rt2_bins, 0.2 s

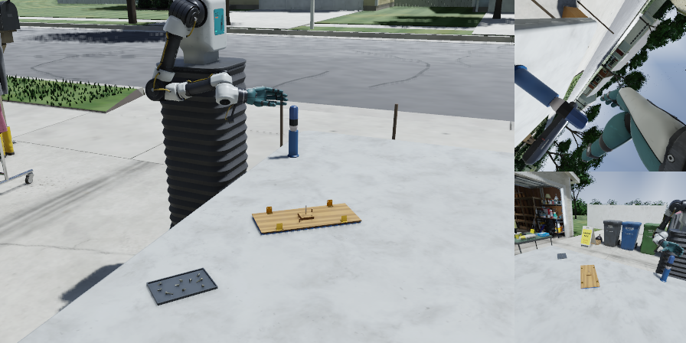R 423 -157 217, 100 0 -7, -1 99 -12, 96, tips 15 -12 123, 21 106 124, 4 106 125, -13 107 121, -27 102 104. Base. Camera 1236 -2021 692, -41 84 -35, 90 44 -1

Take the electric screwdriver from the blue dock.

0 128 126 107 128 128 128 0 128 128 128 128 128 128 128 128 128 128 128 128 128 128 128 128 128 128
